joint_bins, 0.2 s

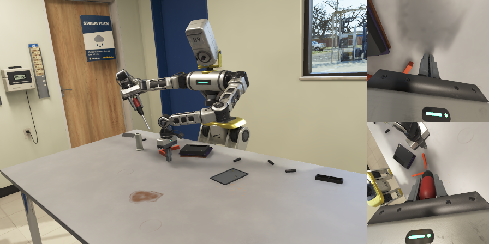R joints 84 48 -66 87 110 -93 -27, 480 -180 285, -4 49 -87, 93 -29 -21, 30. L joints 65 15 -81 73 66 -85 154, 486 48 20, 0 0 -100, 99 12 0, 2. Torso joints 390. Base. Camera 1415 1137 549, -68 -70 -23, -70 71 -9

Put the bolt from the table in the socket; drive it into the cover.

128 128 128 128 128 128 128 47 129 129 129 131 129 125 129 1 128 128 128 128
